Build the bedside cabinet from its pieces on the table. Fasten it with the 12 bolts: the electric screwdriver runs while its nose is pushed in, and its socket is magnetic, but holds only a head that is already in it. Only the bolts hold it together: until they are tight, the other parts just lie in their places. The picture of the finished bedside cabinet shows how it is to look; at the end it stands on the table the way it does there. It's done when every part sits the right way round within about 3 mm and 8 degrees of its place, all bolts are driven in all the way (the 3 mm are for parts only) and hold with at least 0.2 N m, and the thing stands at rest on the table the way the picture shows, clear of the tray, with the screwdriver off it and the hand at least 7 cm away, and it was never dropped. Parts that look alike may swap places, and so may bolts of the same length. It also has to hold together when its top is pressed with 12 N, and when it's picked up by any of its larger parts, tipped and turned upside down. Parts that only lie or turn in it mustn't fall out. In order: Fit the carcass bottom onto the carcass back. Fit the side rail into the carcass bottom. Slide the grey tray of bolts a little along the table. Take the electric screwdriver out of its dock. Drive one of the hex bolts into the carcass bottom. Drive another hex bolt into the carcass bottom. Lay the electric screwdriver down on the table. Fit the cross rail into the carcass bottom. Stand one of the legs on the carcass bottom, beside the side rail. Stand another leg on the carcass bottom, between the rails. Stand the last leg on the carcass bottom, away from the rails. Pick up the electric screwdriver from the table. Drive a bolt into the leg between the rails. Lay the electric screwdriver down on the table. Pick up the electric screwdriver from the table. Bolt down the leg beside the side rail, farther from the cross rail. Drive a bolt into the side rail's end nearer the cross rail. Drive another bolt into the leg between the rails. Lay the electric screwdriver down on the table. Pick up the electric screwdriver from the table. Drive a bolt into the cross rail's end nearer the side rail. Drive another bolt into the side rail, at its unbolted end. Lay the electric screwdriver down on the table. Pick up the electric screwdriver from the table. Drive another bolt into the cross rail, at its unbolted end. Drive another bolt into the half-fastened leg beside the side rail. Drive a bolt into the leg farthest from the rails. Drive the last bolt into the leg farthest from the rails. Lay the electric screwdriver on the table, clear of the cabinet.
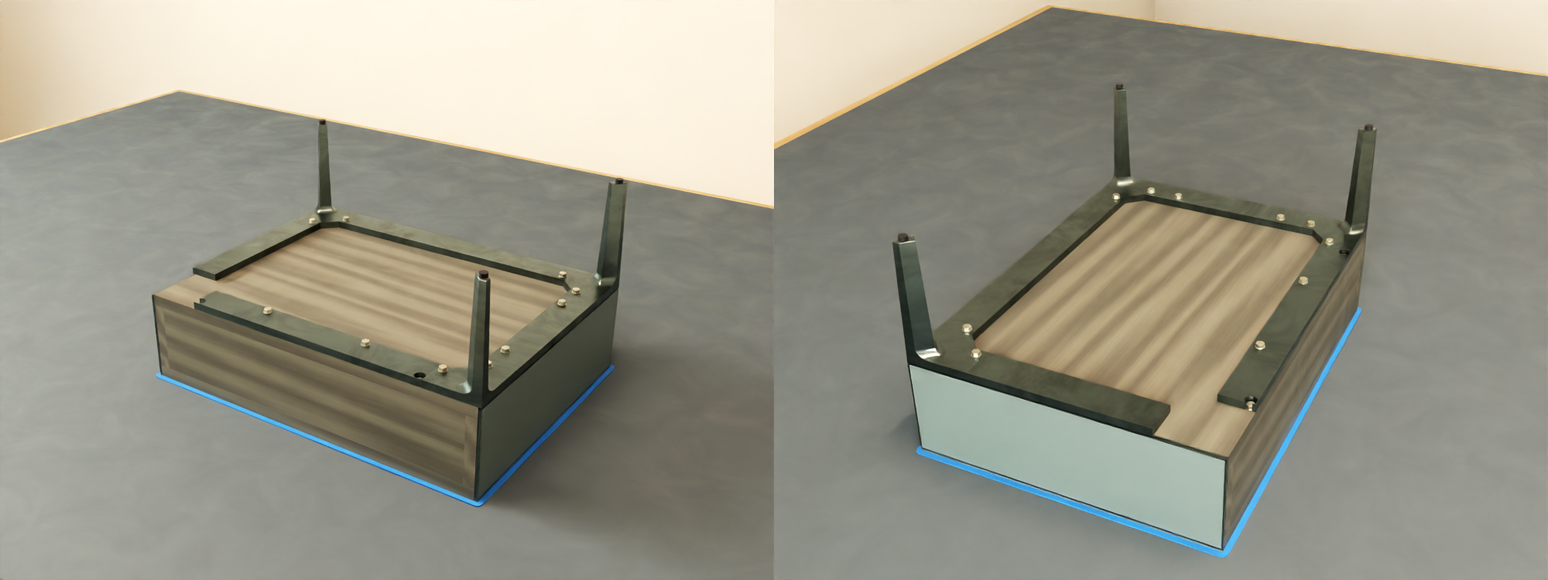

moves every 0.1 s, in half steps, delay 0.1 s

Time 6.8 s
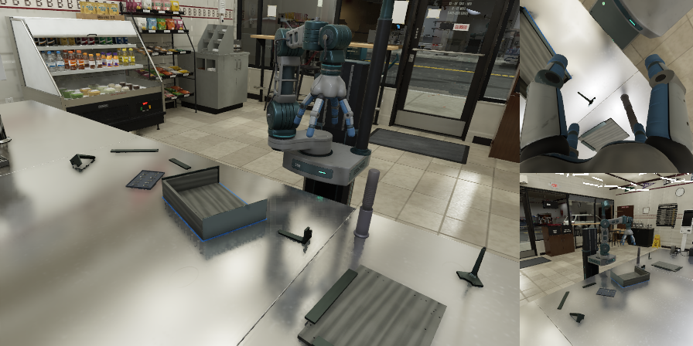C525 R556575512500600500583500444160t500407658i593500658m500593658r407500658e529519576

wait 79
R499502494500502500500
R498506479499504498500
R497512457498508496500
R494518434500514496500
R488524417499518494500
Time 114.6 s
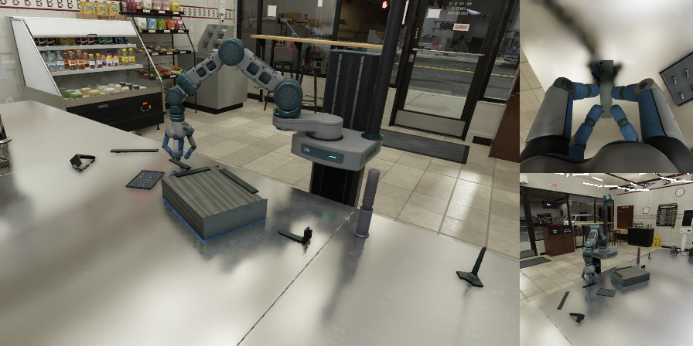C525 R421641593501600500400501497039t500469656i527500655m500527655r473500655e477530589

R500518500
R500508500
hold
R500500500
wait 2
R500500500t500502500i497500500m500498500r502500500
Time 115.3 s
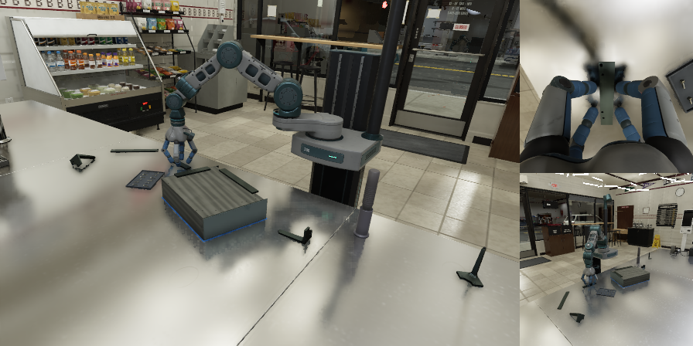C525 R421645593501600500400501497052t500464657i535500657m500535657r465500657e475532589

R500502500t500505499i493500498m500493498r507500498
R501504502t500507497i488500496m500489496r512500496
R501504502t500499500i502500500m500501500r498500500
R501506502m500505502
R498506501t500496502
R498504501i503500501r497500501
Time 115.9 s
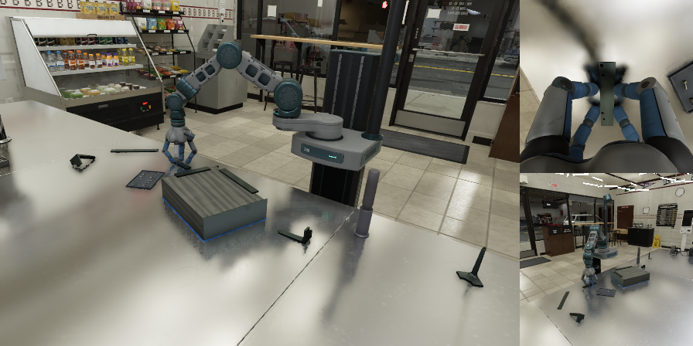C525 R421646593501600500400501497045t500467657i531500656m500531656r469500656e475533589

R500504500r499500501
R501508502m500502501
R500500500
Rm500503501
hold
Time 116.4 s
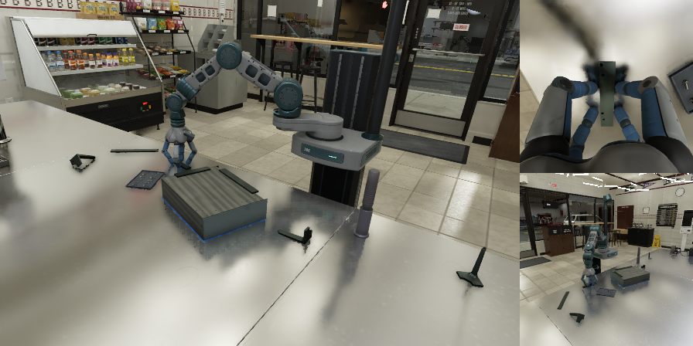C525 R421646593501600500400501497049t500466657i534500657m500534657r466500657e475533589

hold
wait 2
Rt500505500i496500500m500496500r505500500
hold
Rt500505500i496500500m500495500r505500500
Rt500505500i496500500m500495500r505500500
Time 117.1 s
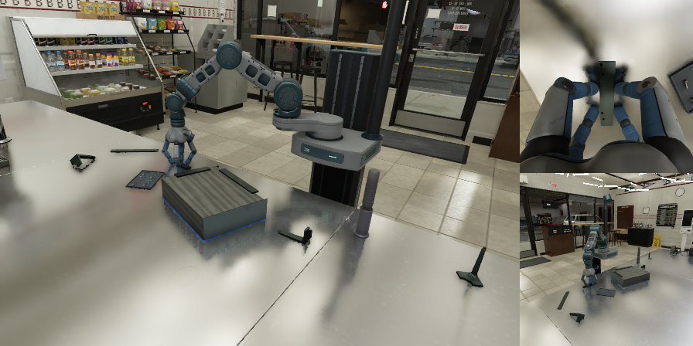C525 R421646593500600500400500497042t500470658i531500657m500532657r469500658e475533589

Rt500505500i496500500m500495500r505500500
R500504500t500505500i496500500m500495500r505500500
R500506500t500500499i501500500m500500499r505500500
R502508499t500505498i494500498m500492497r507500497
Ri493500497r508500496
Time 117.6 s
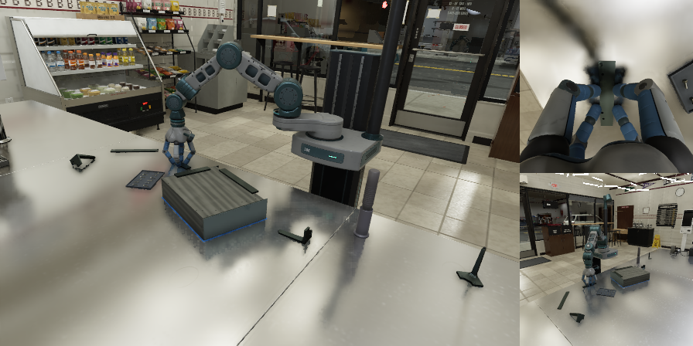C525 R421646594500600501400500497036t500474657i529500657m500529658r474500658e475533589

Ri492500497m500492497r506500497
Rr506500498
Rt500504498i494500498m500492497r506500498
Rt500505498i493500498m500492497r507500497
Rt500505498i493500497m500492497r508500497
Rt500505498i492500497m500491497r509500496
Rt500506498i490500496m500489496r510500496
Rt500507497i489500496m500488495r511500495
Ri488500495m500487495r512500494
Rt500508497i487500495m500486494r514500494
Rt500509496i486500494m500485493r515500493
Rt500510496i485500493m500484493r516500492
Rt500511495i483500492m500482492r517500491
Rr518500491
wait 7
R502506499
R502504499
R502500499
R502496499
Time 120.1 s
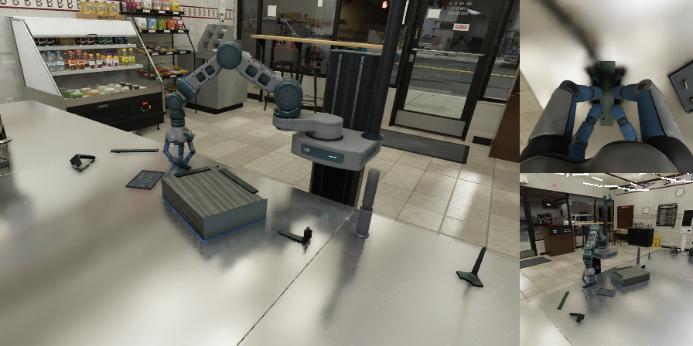C525 R421646593500600500400500497028t500478656i524500656m500524656r478500656e475533589

R500490500
R499482498
R502476495
R510468484
R516460474
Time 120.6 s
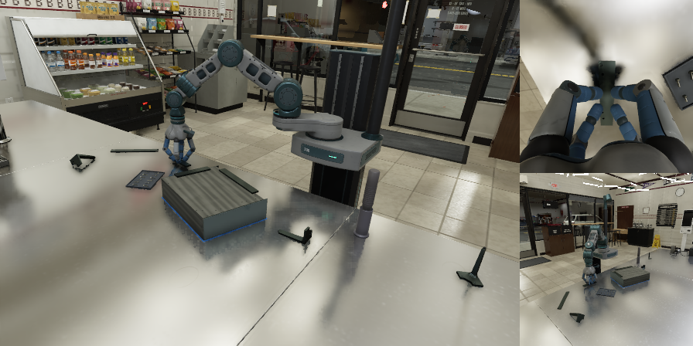C525 R422641592501600500400501497026t500479656i523500656m500523656r478500656e477529588

R528452462501502502500
R539452452
R547452441502502499500
R549452433502504499500
R555456430
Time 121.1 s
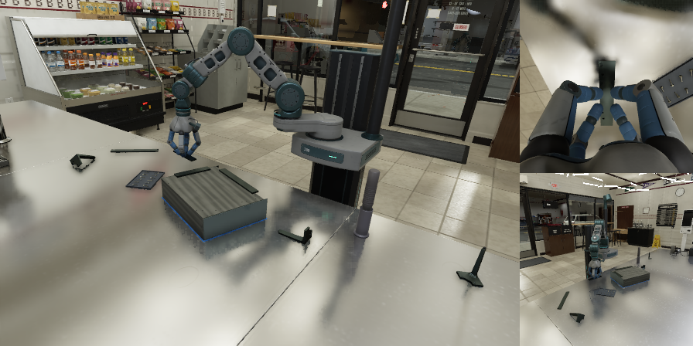C525 R432628578499600502400499500025t500479655i523500655m500523656r479500656e488517579

R558460433502504499500
R558462433502504499500
R557464431500504500500
R555468430500504500500
R552474429502504499500
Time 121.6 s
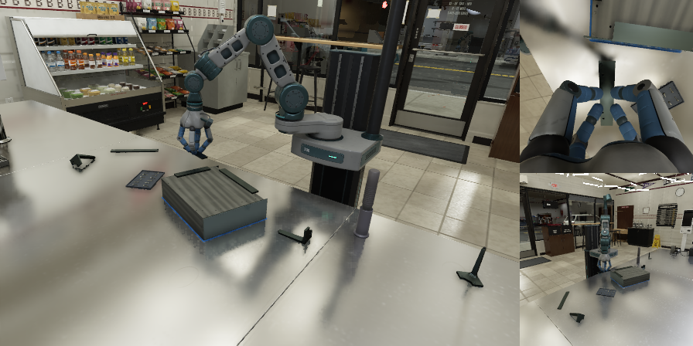C525 R447618559498600502400498503025t500479655i523500655m500523656r479500656e504508568

R552476429502504499500
R554476433
R554480433501502502500
R554486429503504501500
R557492425503504501500
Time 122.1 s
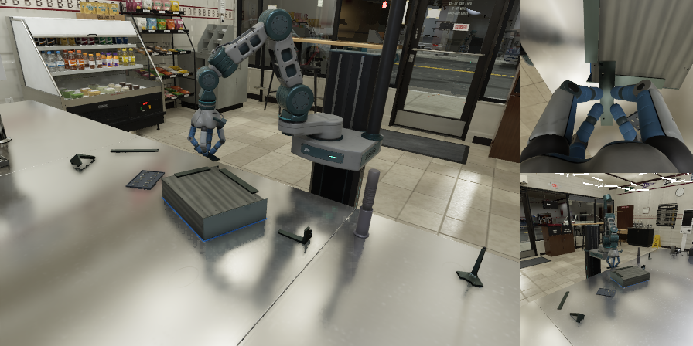C525 R461613541497600504400497507025t500479655i523500655m500523656r479500656e516504558

R559494426502504499500
R561496425500504500500
R562498422501504502500
R561502421501504502500
R561508421
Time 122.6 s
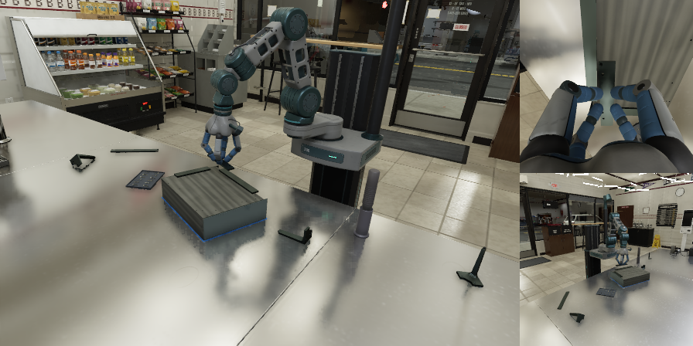C525 R475612522496600506401495510025t500479655i523500655m500523656r479500656e525503550

R556512423500504500500
R550512426501504502500
R543512438
R539512452500502500500
R528512471
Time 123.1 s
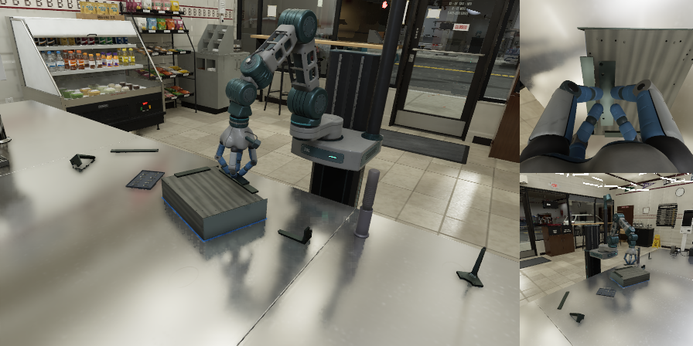C525 R488615503495600507401494513025t500479655i523500655m500523656r479500656e531504539

R518508482
R507504492500500500500
hold
hold
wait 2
B499500502
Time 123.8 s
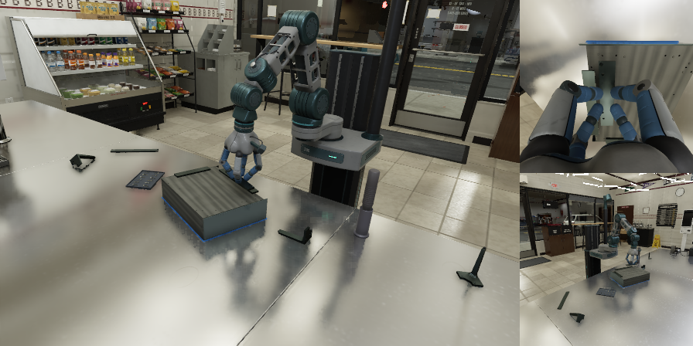C525 R492617500495600507401495514025t500479655i523500655m500523656r479500656e532505535

R504500496 B495500509
R516500488500496500500 B490500520
R530498479500492500500 B484500532
R539498474501490502500 B479499543
R539498476501490502500 B474499552
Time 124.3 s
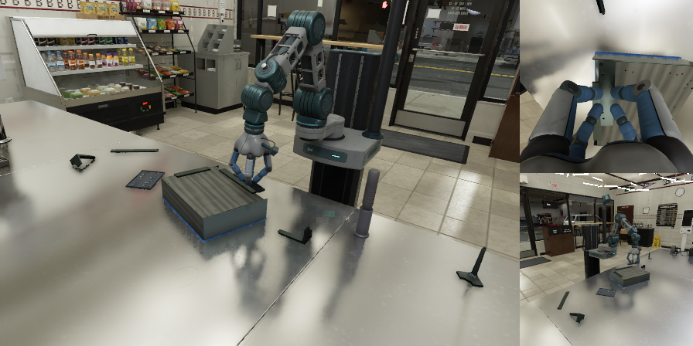C525 R502617496495600507400495506025t500479655i523500655m500523656r479500656e540505535

R540498478498492501500 B470498559
R534500483500494500500 B467498565
R530500488500492500500 B464498570
R524500490 B461497573
R520498495499496498500 B460497577
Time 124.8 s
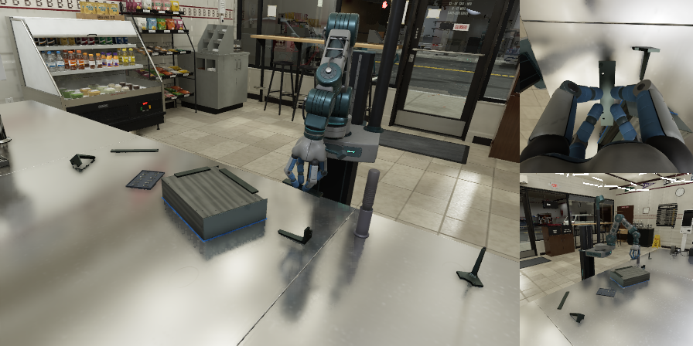C525 R547617491493600505403494475025t500479655i523500655m500523656r479500656e569505540

R519498497500496500500 B460497577
B461497576
R500500500 B462497574
R492498502 B464497569
R482500500499504498500 B466498563
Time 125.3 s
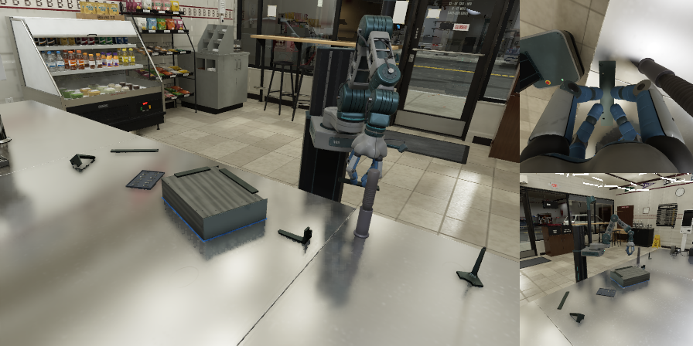C525 R598617507491600502418494443025t500479655i523500655m500523656r479500656e604505563

R477500498499506498500 B470498556
R471500496500506500500 B474498549
R469500495500506500500 B479499540
R462500495500508500500 B484499528
R455500491502508499500 B490499519
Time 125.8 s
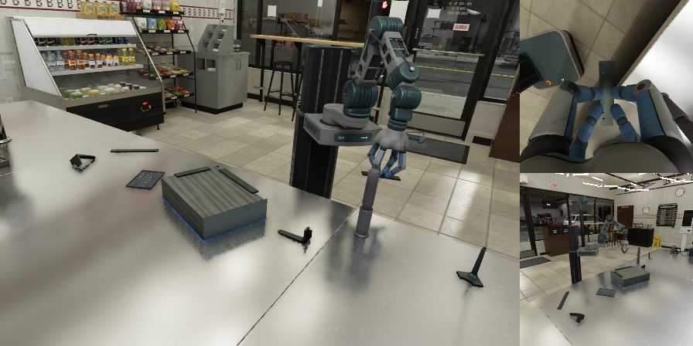C525 R615616523491600500427494432025t500479655i523500655m500523656r479500656e612505577

R455500491502508499500
R458502492500508500500 B499499500
R458500492500510500500 B500499493
R462498496500508500500 B500499486
R467500496500508500500 B500499479
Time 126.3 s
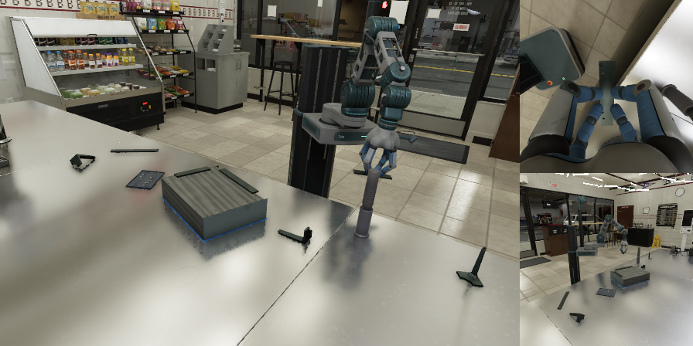C525 R607617524492600501423495437025t500479655i523500655m500523656r479500656e608505578

R470500497500506500500 B500499473
R470498499500506500500 B501499466
R470498499500506500500 B500499460
R471500501500506500500 B500499455
R475500504498506501500 B500499450
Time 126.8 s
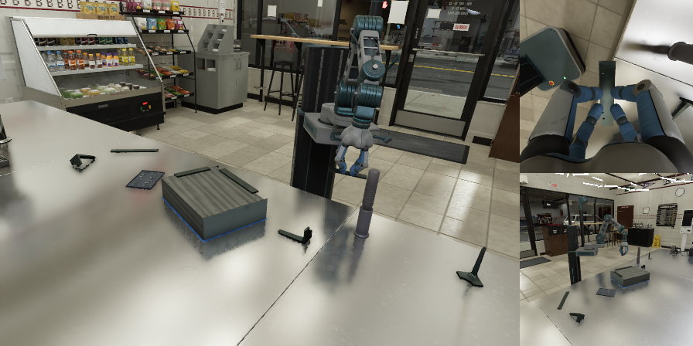C525 R580617524492600503412495453025t500479655i523500655m500523656r479500656e591505577

R477500503 B500499445
R478500504500504500500 B500499440
R477500507500506500500 B500499435
R479500506 B499499431
R483498506500504500500 B499499428
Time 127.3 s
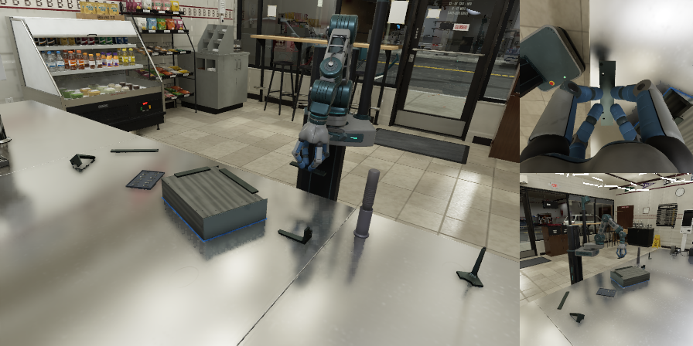C525 R547617531493600504403494476025t500479655i523500655m500523656r479500656e573505579

R484498508500504500500 B499499425
R486500507500504500500 B500499422
R487500506 B500499419
R489500505500502500500 B499499418
R494500505 B499499417
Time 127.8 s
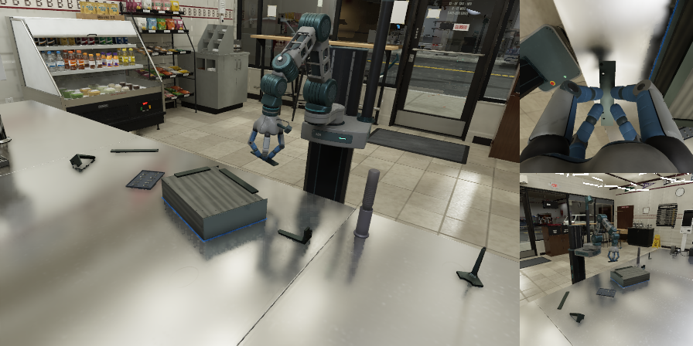C525 R505617556495600507401494511025t500479655i523500655m500523656r479500656e544505593

R496498504500502500500 B499499416
R496498504 B499499416
B499499416
B499499417
R501500497 B499499419
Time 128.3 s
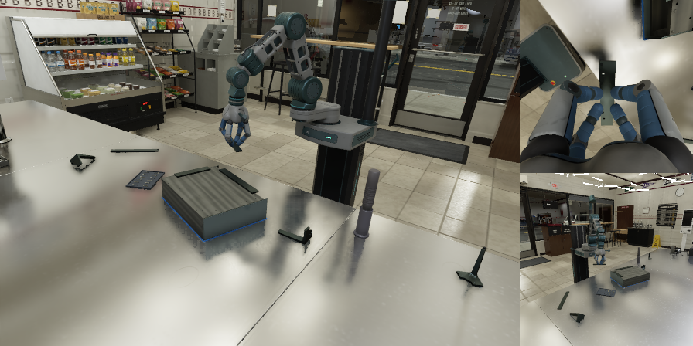C525 R478616587497600508409494540025t500479655i523500655m500523656r479500656e529505608

R503500496 B499499421
R504500494500498500500 B499499423
R503500492 B499498426
R504500489500498500500 B499498429
R505500487500496500500 B499498433
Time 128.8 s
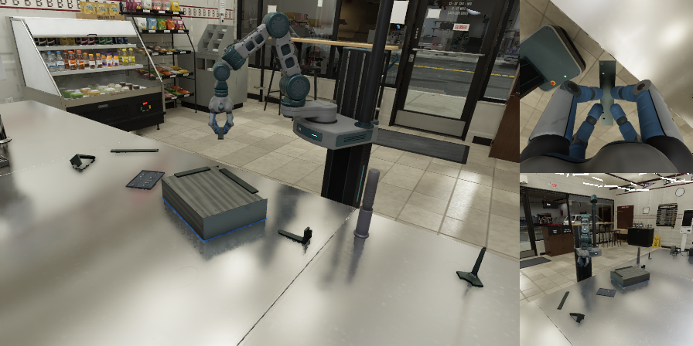C525 R462617623500600508424494565025t500479655i523500655m500523656r479500656e516505629

R505498484 B499498438
R505498482500496500500 B499498443
R504500480500496500500 B499498447
R502500481500496500500 B499498452
R501500479500496500500 B499498458
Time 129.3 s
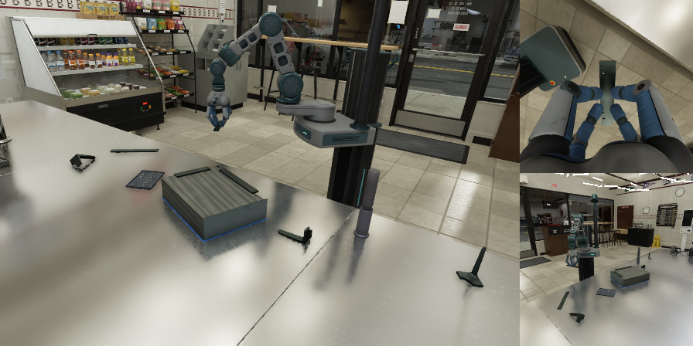C525 R458617650502600508439495579025t500479655i523500655m500523656r479500656e512505645

R502498477500494500500 B500498464
R503498474500494500500 B500498470
R500500473500494500500 B499498477
R501500470500494500500 B499498483
R500500473500494500500 B500498488
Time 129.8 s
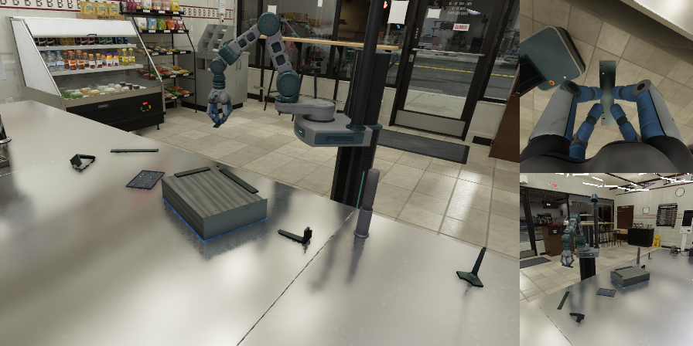C525 R458617661503600508445495584025t500479655i523500655m500523656r479500656e511505653

R499500476500494500500
R500500473
R501498475500496500500
R501500484500496500500
R500500496
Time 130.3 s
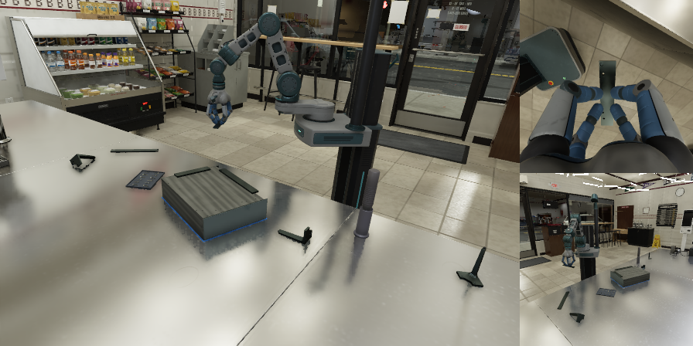C525 R457617657502600508443495582025t500479655i523500655m500523656r479500656e511505651

hold
hold
hold
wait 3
B500500500
R501500497 B503500505
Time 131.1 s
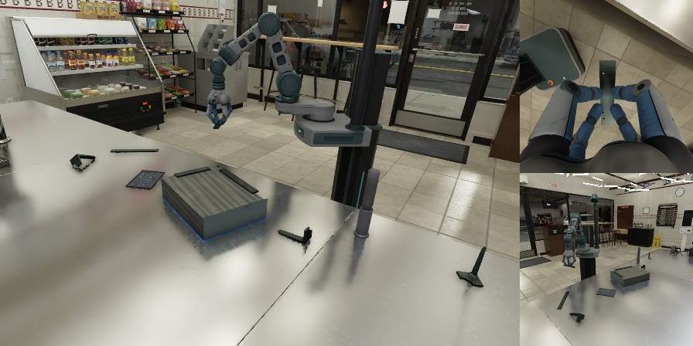C525 R457617656502600508442495582025t500479655i523500655m500523656r479500656e511505650

R500500487500498500500 B508500515
R500500469500494500500 B514500530
R503500452500490500500 B520501545
R506500444500486500500 B525502558
R508500445502488499500 B530503569
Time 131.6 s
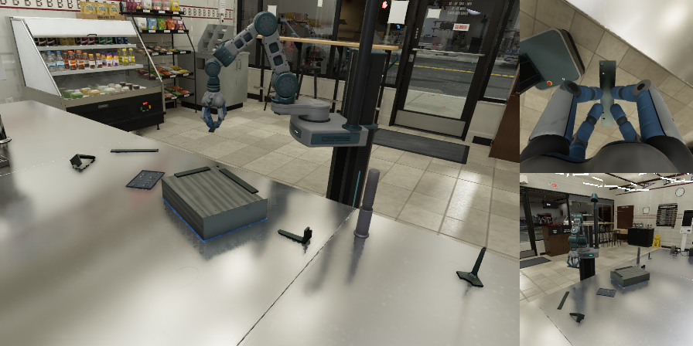C525 R452616638501600508433495574025t500479655i523500655m500523656r479500656e507505642

R511500450502490499500 B535503576
R512500456500490500500 B538504581
R509500469500492500500 B540505586
R512498479500494500500 B542505587
R507500487 B543505584
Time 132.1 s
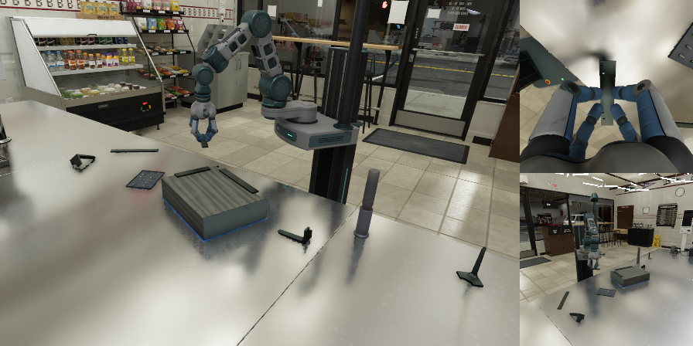C525 R448617586498600509411494545025t500479655i523500655m500523656r479500656e498505610

R499500498 B542506582
R497500504498502501500 B540505578
R496498509498504501500 B538505570
R485498519500506500500 B535505562
R479500521500506500500 B531504554
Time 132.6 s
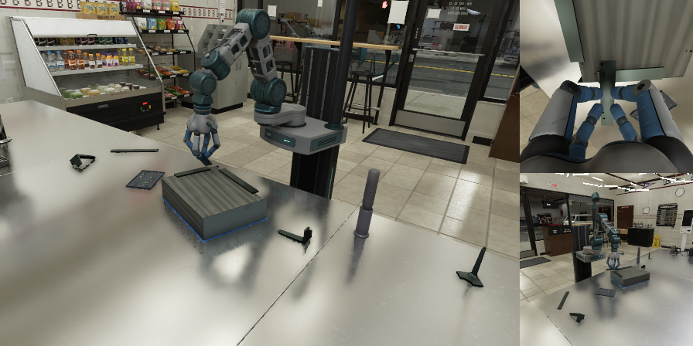C525 R454617541496600507402494518024t500479655i523500655m500523656r479500656e495505578

R477500525500508500500 B526503541
R469498531500510500500 B520503531
R467498532500510500500 B514503522
R470498529500508500500 B507503512
R470500529500508500500
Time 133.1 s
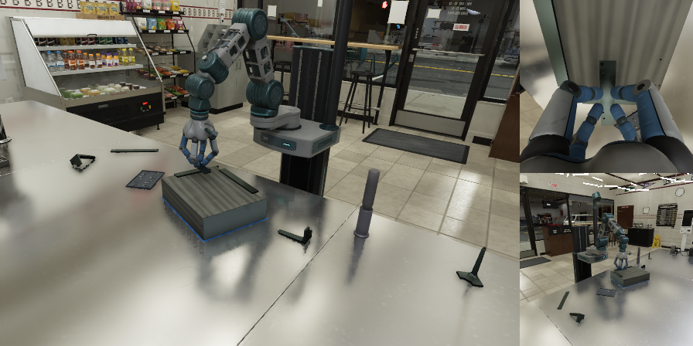C525 R453617526495600507401494512024t500479655i523500655m500523656r479500656e493505563

R471500528500508500500
R481500516500506500500
R493498504
R498498501
hold
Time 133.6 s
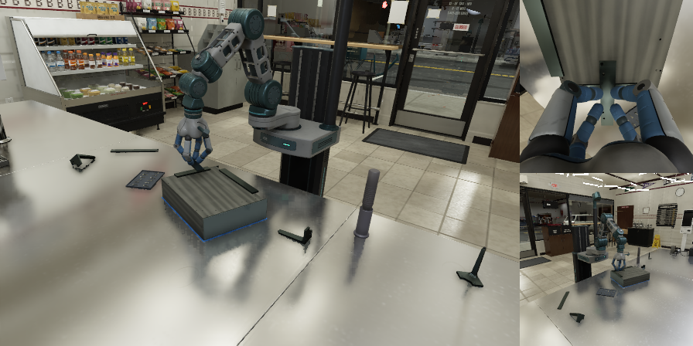C525 R448616531496600508402495517024t500479655i523500655m500523656r479500656e490505565

hold
R498500501
R499500503
hold
R500500500 B500500500
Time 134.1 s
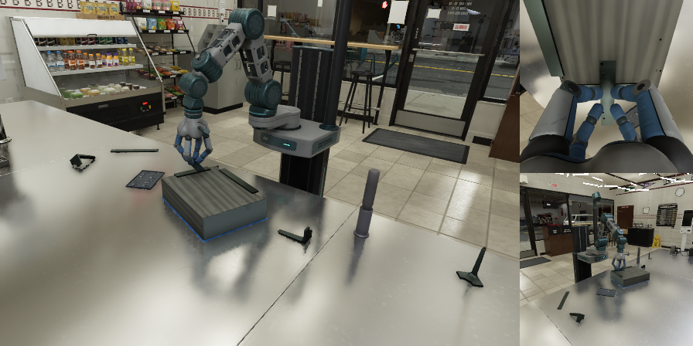C525 R448617531496600508402495517024t500479655i523500655m500523656r479500656e490505565

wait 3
R501500497
R504504496500498500500
R507510492
R509514491498498501500
R511514490498498501500
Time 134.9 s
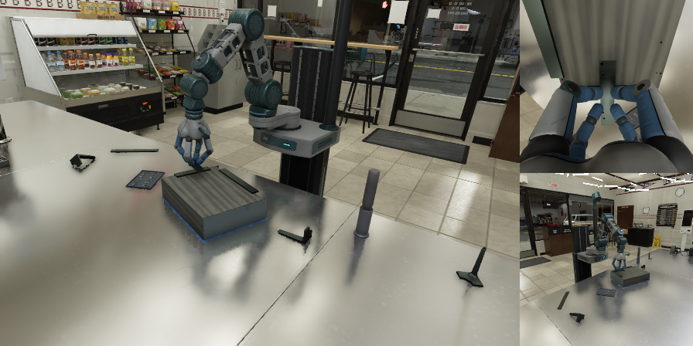C525 R449618530496600507401494516024t500479655i523500655m500523656r479500656e490505563

R510514493
R504512496500498500500
R501508497
hold
hold
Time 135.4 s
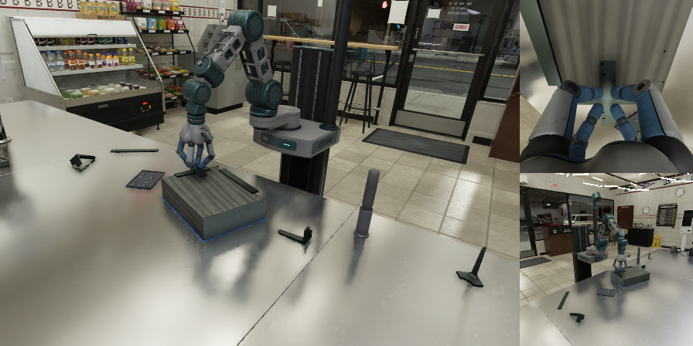C525 R450621528495600507401494515024t500479655i523500655m500523656r479500656e490506561

hold
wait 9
R500504500
R500508500
R500512500
R499512498500498500500
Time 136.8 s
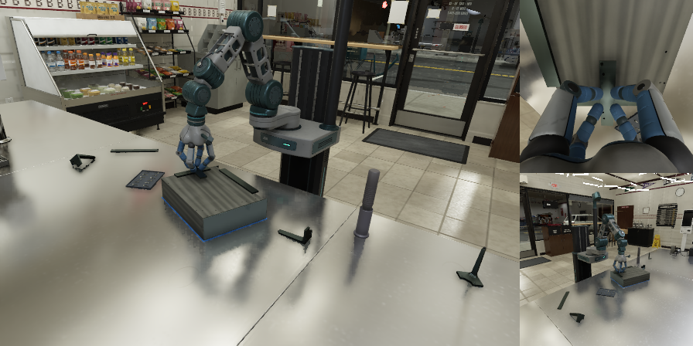C525 R451623528495600507401494515024t500479655i523500655m500523656r479500656e489507561

R499510498
R498508501
hold
Rt500509496r516500492
R500500500t500503498i491500496m500491495r508500495
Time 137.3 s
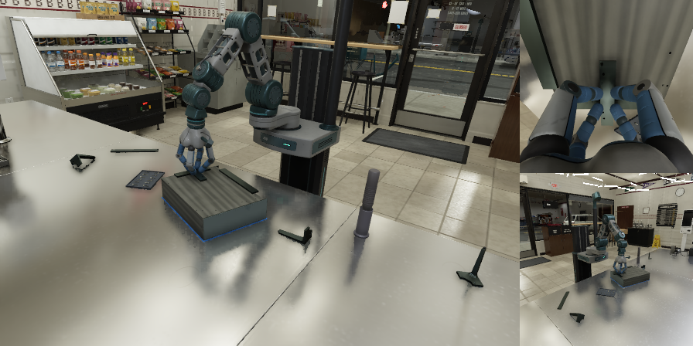C525 R450625528495600507401494514024t500479655i523500655m500523656r479500656e488507560

Rt500494501i503500500m500503500r496500500
Rt500488502i510500502m500510502r488500502
Rt500487502i512500502m500512502r487500502
Rt500492501r490500502
Ri504500501m500504501r496500501
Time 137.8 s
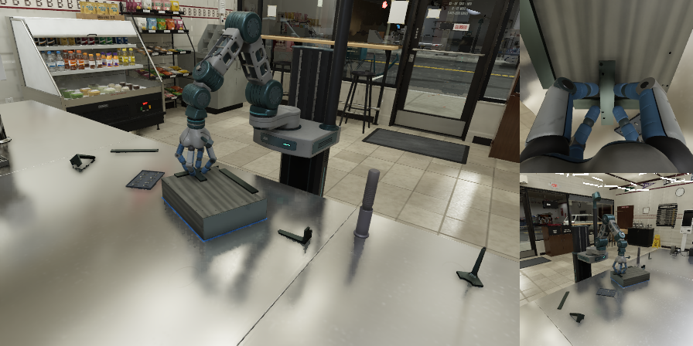C525 R450625528495600507401494514045t500467657i532500657m500532657r469500657e488507560

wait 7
R500498500t500498500i501500500m500502500r498500500
R500492500
R499484503t500499500
R496476504496506496500i501500500
R489470510489512492500
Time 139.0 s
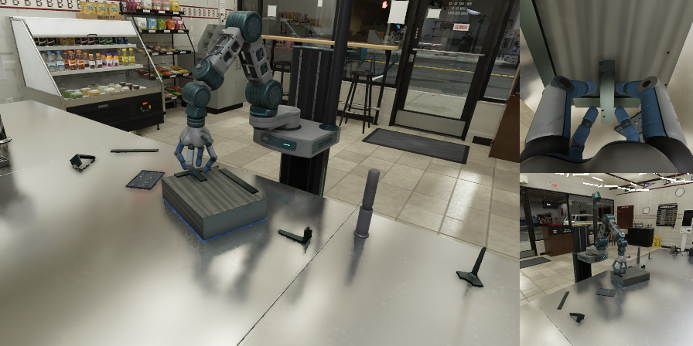C525 R450622528495600506401495514052t500464657i535500658m500536658r465500658e489506562

R484468517480522483500
R481472525474532475500
R477476529471538470500
R476482532470540466500
R476490532471540463500
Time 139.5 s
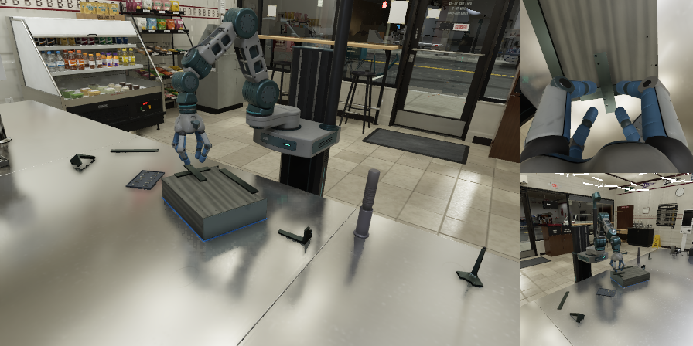C525 R446615533513598485409518538052t500464657i535500658m500536658r465500658e481505576

R474498533471538461500
R473508531474538457500
R473518531476536456500
R477530529479532457500
R479536526481526462500
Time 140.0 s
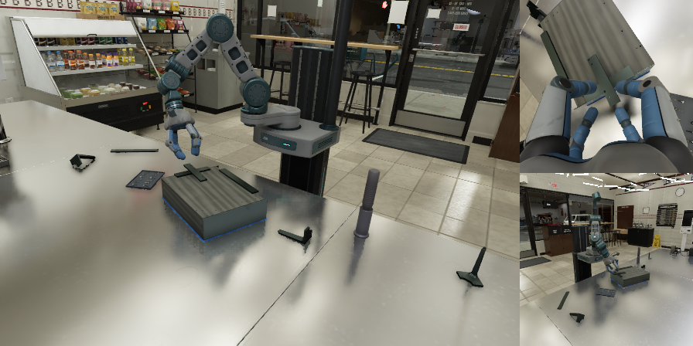C525 R441616540534584458436553556052t500464657i535500658m500536658r465500658e462511587

R486534521487518473500
R491526513493510486500
R498514505497504495500
hold
R500500500
